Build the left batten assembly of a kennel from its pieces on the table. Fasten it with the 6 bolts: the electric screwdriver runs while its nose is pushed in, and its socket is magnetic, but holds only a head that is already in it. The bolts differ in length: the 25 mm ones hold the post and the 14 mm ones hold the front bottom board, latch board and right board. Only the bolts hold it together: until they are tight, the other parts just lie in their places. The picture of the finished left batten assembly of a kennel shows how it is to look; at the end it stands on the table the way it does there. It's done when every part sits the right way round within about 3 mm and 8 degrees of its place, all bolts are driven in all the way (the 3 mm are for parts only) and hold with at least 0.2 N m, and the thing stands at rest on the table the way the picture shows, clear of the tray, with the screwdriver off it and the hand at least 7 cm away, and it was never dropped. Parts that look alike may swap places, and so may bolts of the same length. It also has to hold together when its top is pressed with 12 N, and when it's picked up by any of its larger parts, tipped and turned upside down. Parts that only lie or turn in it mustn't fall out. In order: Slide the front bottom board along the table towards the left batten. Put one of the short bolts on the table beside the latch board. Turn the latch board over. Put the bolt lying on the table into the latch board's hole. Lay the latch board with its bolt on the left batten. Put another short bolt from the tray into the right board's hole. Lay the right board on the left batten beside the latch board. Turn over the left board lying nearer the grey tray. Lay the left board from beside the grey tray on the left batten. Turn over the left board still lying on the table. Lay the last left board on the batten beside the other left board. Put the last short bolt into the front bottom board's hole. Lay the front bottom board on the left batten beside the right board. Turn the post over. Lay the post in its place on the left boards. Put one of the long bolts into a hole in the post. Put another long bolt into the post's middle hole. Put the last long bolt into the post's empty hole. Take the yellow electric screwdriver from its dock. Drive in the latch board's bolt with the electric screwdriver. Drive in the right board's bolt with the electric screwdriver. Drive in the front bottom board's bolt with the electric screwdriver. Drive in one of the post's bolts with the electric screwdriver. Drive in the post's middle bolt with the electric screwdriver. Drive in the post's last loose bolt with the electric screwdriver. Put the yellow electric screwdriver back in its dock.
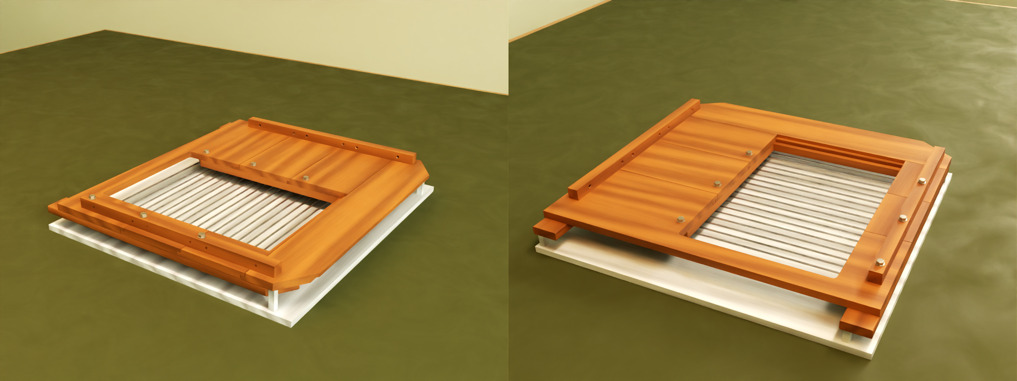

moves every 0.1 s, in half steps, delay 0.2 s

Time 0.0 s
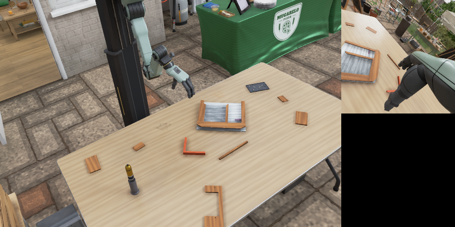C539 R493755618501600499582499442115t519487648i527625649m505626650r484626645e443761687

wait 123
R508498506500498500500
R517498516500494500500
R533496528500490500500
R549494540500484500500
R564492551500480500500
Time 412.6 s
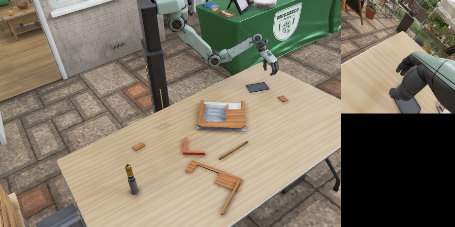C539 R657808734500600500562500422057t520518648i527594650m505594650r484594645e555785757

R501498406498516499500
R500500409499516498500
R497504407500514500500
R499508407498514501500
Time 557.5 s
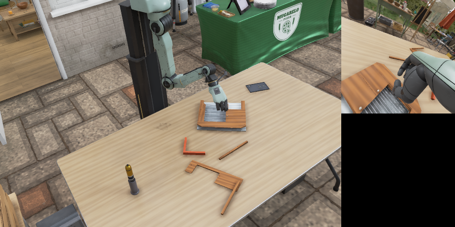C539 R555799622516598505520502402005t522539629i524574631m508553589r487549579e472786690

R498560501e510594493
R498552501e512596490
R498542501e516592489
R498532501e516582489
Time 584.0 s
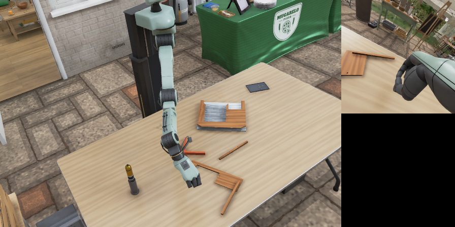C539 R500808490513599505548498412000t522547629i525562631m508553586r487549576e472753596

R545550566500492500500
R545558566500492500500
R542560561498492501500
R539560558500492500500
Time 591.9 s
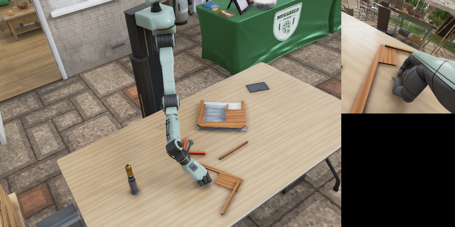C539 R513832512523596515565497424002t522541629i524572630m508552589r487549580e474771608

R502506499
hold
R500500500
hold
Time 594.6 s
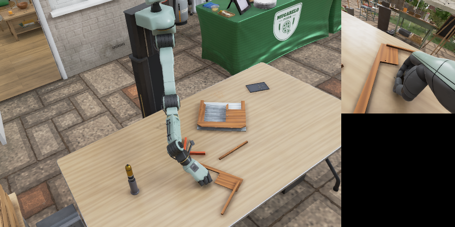C539 R514833512523596515565497424000t522546629i525566631m508553584r487549574e474772609

Rm500500499
hold
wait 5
R500496500501500502500
R502488499
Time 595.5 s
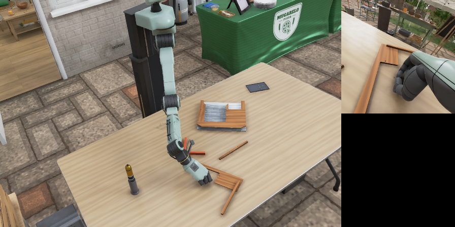C539 R514833512523596515565497424000t522546629i525566631m508553581r487550572e474772609

R508482500496502507500
R517478501491504519500
R530478504490506530500
R539482506486510539500
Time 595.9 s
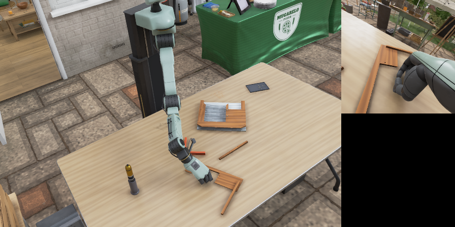C539 R515830512519597513564498423000t522546629i525566631m508553581r487550572e475774610

R544488502483512544500
R544492502484512546500
R546494502486510547500
R546498502489510549500
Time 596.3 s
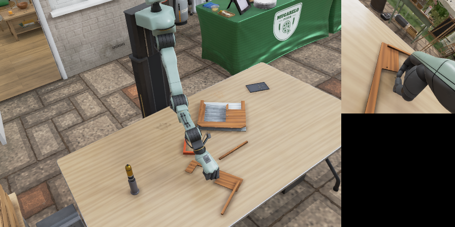C539 R523827513490599502557507418000t522546629i525566631m508553581r487550572e486779616

R541500499490510544500
R535504499489508536500
R525506499493504527500
R513508501496502516500
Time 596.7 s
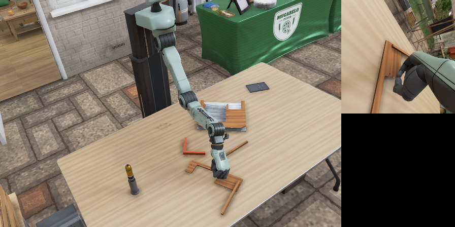C539 R530827513458591496546517413000t522546629i525566631m508553581r487550572e500775617

R504506501i501497498
hold
hold
Rt501502499
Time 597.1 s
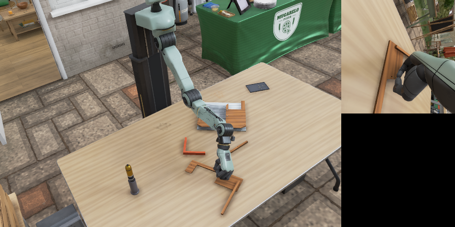C539 R533828513449586494543519412000t522546629i525566631m508553581r487550572e506772617

hold
hold
hold
hold
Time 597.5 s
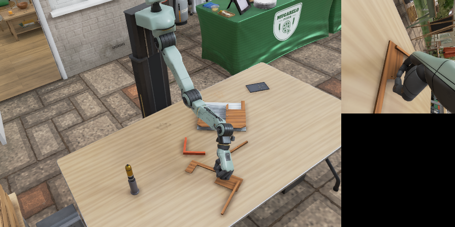C539 R533828513449586494543519412000t523546629i525565631m508553581r487550572e506773617

hold
hold
hold
hold
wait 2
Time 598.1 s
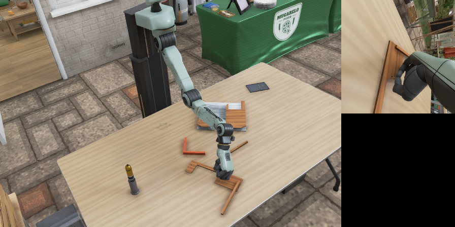C539 R533828513449586494543519412000t523546629i525565631m508553581r487550572e506773617

Ri500498499
hold
hold
R501502502
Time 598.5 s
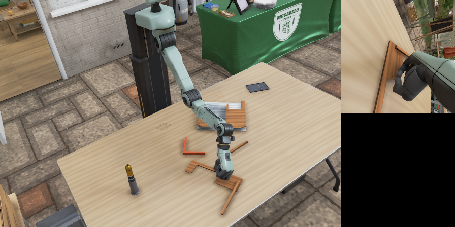C539 R533828513449586494543519412000t523546629i525565631m508553581r487550572e506773617

R502504506
R504506505
R502506501
R499504498
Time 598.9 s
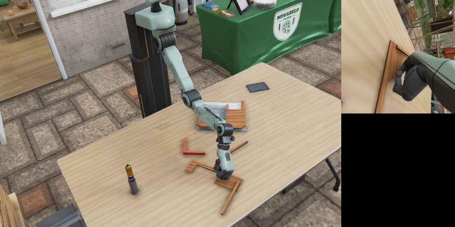C539 R533829513449586494543519412000t523546629i525565631m508553581r487550572e506773618

R499504496
R499502498498500501500
R500502500497498503500
R503502503490496509500
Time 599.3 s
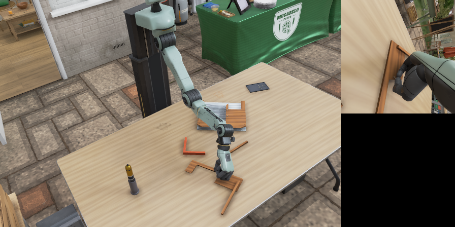C539 R533830513449586494543519412000t523546629i525565631m508553581r487550572e506773617

R503500503483494515500
R504502505480492518500
R504502505478490519500
R506502507478490519500
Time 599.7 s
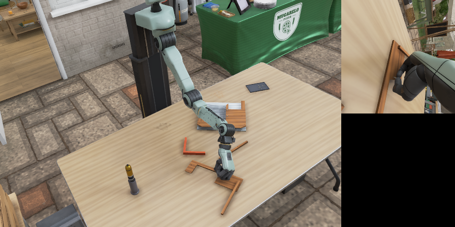C539 R533830513444582487544515412000t523546629i525565631m508553581r487550572e507776621

R505502505481492520500
R505502505483492519500
R504504505483490519500
R505504505482490517500
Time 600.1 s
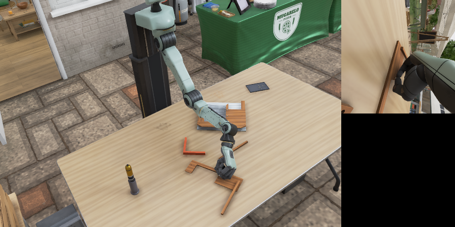C539 R534830514434568469549507413000t523546629i525565631m508553581r487550572e508781628

R504502505484492517500
R503502503489496511500
R502502501493498506500
R500500500
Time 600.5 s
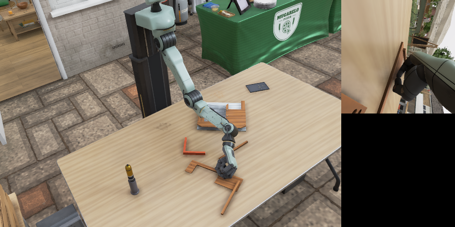C539 R535830514429555457554503416000t523546629i525565631m508553581r487550572e508785633

hold
hold
hold
hold
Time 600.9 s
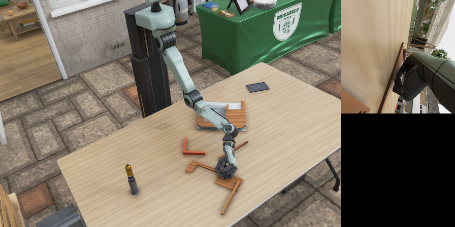C539 R535830514428553455554502416000t523546629i525565631m508553581r487550572e508786634

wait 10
Rt500502499
Rt500501500i500499500
Rt500499500i500501500
hold
Rt500498500i500502500
Rt500496500i499505500m500500503r500499503
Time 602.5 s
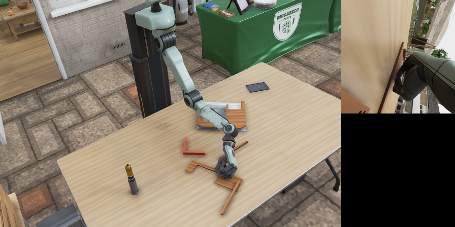C539 R535830514428553455554503416000t523546629i525566631m508553581r487550572e508786634

Rt500496500i499506500m500500506r500499505
Rm500500506r500499505
Rm500499504r500500504
Rm500500502
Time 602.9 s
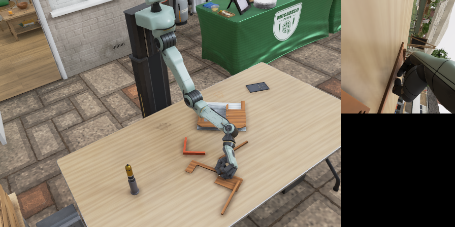C539 R535830514428553455554503416001t522542629i524570631m508552584r487549575e508786634

Rm500500502
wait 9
R500498500
R502492501
R505486505
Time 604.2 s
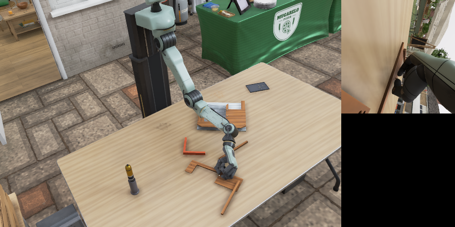C539 R535830514428553455554503416003t522541629i524573631m508552589r487549579e508786634

R507480504501502498500
R507474504505508495500
R504466501505516488500
R501468498507524481500
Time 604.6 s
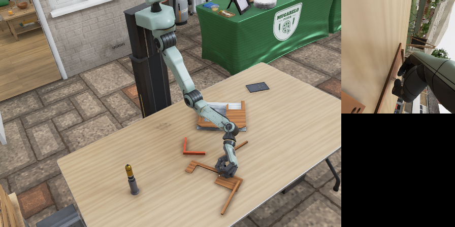C539 R536827515428554456554502416003t522541629i524573631m508552589r487549579e509786634

R498468494511530474500
R496472495512536468500
R494474493509542464500
R492476494508542462500
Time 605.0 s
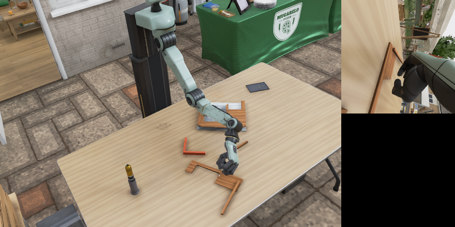C539 R536821515431566471539501408003t522541629i524573631m508552589r487549579e512780628

R492476494504540463500
R490478494502542462500
R490478494500542463500
R488478495496540464500
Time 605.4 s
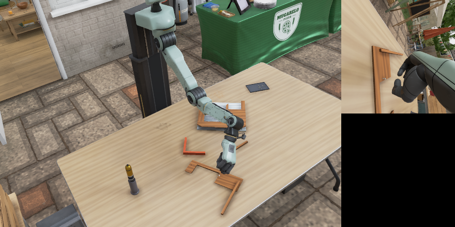C539 R535816514447584495509500400003t522541629i524573631m508552589r487549579e513771620

R489480499492540465500
R489482499488540466500
R490484501489538468500
R490488503490534472500
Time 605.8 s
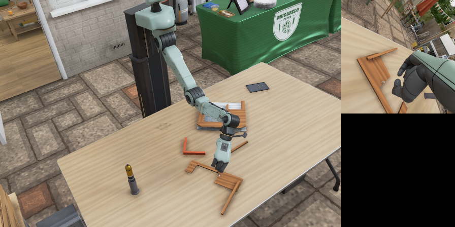C539 R534811514474596506477499403003t522541629i524573631m508552589r487549579e510769616

R492490502490526478500
R496494501492518488500
R498498501496510493500
hold
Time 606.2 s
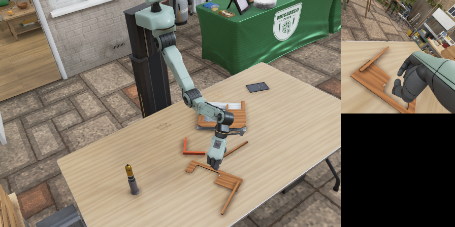C539 R532809514495600502455499411003t522541629i524573631m508552589r487549579e507772617

R500500500
hold
hold
hold
hold
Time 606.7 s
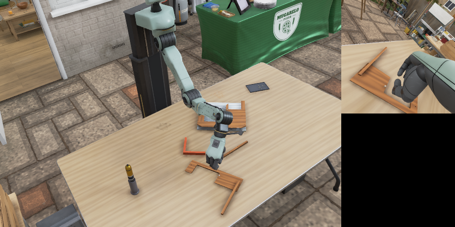C539 R532808514500600499449499414003t522541629i524573631m508552589r487549579e506773617

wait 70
Rt500498503i499503505m500500503r500500501
Rt500486514i497517516m499504521r500498512
Rt500469519i499535519m497526547r499505538
Rt500455514i501541511m496551551r497544561
Rt500463505i503530502m497561536r494571551
Rt497479499i505513499m500542512r497561524
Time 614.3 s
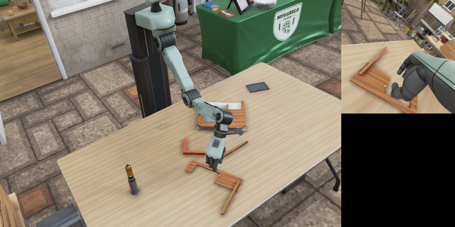C539 R532808514500600499449499414031t522525643i521593648m507557616r488547596e506773617

Rt497492498i504507499m501525501r502532502
Rm501512499r502516498
hold
hold
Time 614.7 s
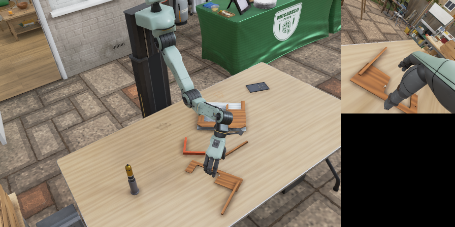C539 R532808514500600499449499414112t521489648i526622650m504617650r481615647e506773617

hold
Rt500501500i500499500m500499500r500499500
R505512496t500504501i500496500m500496500r500496500
R510528493t500506501i500495500m500494500r500494500
R516548491t500508501i500496499m500492500r500493499
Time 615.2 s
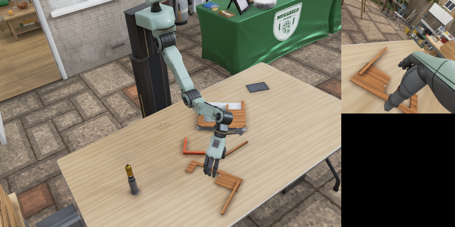C539 R532808514500600499449499414115t520487648i527623650m505626650r483626646e506773617

R518564489t500510500i501496498m500491500r500491500
R514560490500502500500t500510500m500490500r500490500
R509544495t500510500i500495499m500490500r500490500
R504532499t500505500i500496500m500495500r500496500
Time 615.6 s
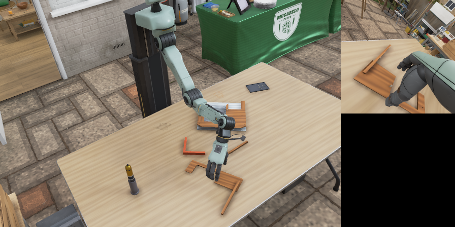C539 R535816512500600500449499414102t520495649i527614652m505618650r484618645e508771616

R498528501t500505500i500495500m500495500r500496500
R498518501t500504500i500495500m500495500r500495500
R500510500i500495500m500495500
R502504499t500505500i500498500m500499500r500495500
